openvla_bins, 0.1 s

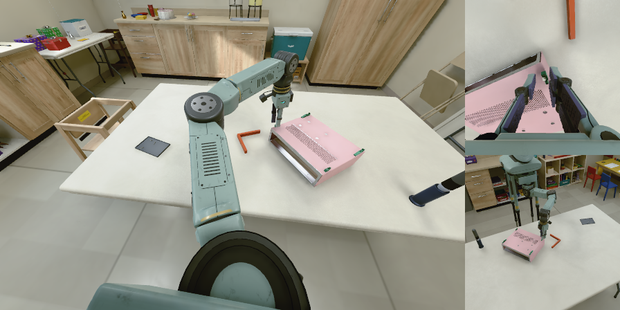R 208 -159 723, 11 65 75, -5 -75 66, 24. Base. Camera 573, 0 -66 -75

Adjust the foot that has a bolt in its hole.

128 127 126 128 128 128 56 128 128 128
